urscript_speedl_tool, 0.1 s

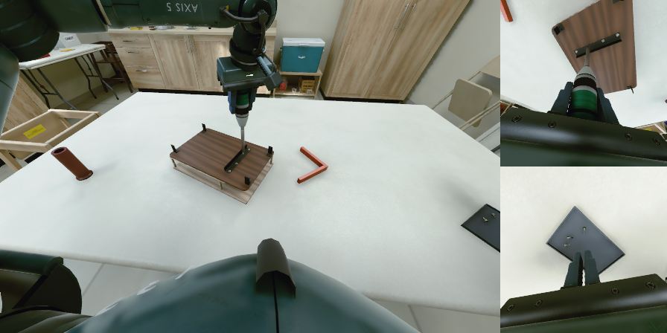R 678 379 203, -5 100 2, -15 1 -99, 6. L -25 201 428, -14 94 31, -91 0 -41, 37. Base. Head 6 45. Camera 439, 0 71 71, 100 0 0

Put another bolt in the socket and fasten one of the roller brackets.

speedl(in_tool([0.061, 0.013, 0.066, -0.01, 0.13, 0.37]), a=5) # right
rq_move(237) # right
speedl(in_tool([0.000, 0.000, 0.000, 0.00, 0.00, 0.00]), a=5) # left
rq_move(254) # left
set_base([0.000, 0.000, 0.00])
set_head([0.00, 0.00])
